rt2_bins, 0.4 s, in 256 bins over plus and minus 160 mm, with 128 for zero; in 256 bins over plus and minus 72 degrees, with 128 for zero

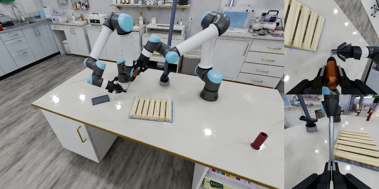R 365 -254 97, -43 76 -48, 87 49 1, 1. L 306 -153 263, 27 -42 -87, 43 -75 50, 29. Camera 1223 292 805, -73 -32 -60, -39 92 -3

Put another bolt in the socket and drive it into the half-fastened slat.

0 128 127 126 128 128 128 206 128 128 128 128 128 128 225
